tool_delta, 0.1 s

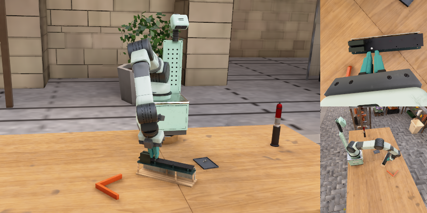R -6 575 1361, 14 91 40, 94 0 -34, 10. Camera 693, 1 26 97, 100 -3 0

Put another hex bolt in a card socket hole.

R519517506506494485500
